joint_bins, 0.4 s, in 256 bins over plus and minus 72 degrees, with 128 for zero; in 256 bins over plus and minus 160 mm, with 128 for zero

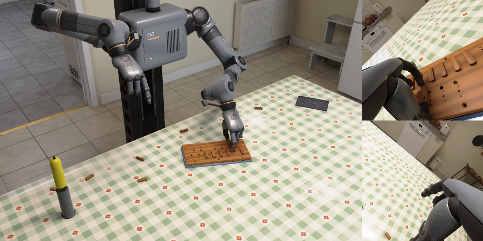R joints 46 122 -31 128 101 -56 37, 504 -360 346, 0 0 -100, 100 0 0, 71, tips 17 -13 122, 29 105 124, 6 44 75, -13 40 67. L joints 36 27 -53 101 16 -73 53, 587 4 33, 2 -2 -100, -97 23 -2, 18, tips 17 -23 108, 26 -70 108, 6 -45 64, -14 -43 56. Torso joints 589. Base. Camera 1477 -869 950, -68 48 -55, 59 81 -2

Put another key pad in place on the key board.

128 128 128 128 128 128 128 188 128 128 128 128 128 128 128 128 128 128 128 128 127 128 127 127 128 131 126 7 128 128 128 128 128 128 128 128 128 128 128 128 128 128 128 128
